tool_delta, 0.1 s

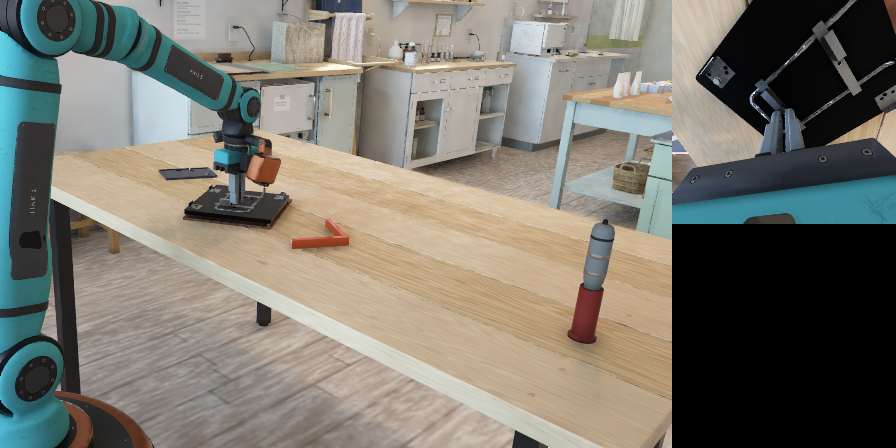R -205 487 1570, 0 100 0, 60 0 80, 6. Base. Camera 1297, 2 32 95, 100 -7 0

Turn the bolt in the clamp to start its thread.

R500501501500500488498 B500500500
